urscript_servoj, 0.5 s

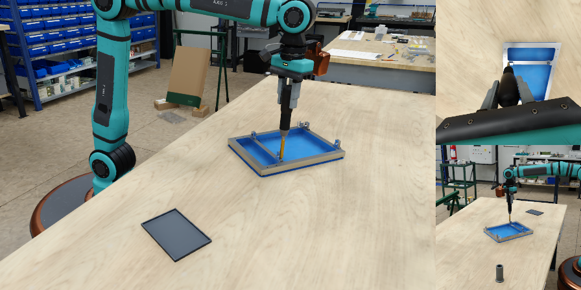R joints 4 6 92 -1 83 -59, 715 -44 216, -1 -1 -100, -83 56 0, 35. Base. Camera 826 -944 518, -30 85 -44, 94 33 0
servoj([0.0641, 0.0990, 1.5991, -0.0095, 1.4467, -1.0342])
rq_move(174)
set_base([0.000, 0.000, 0.0000])

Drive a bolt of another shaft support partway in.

servoj([0.0647, 0.0992, 1.6029, -0.0100, 1.4423, -1.0343])
rq_move(255)
set_base([0.000, 0.000, 0.0001])
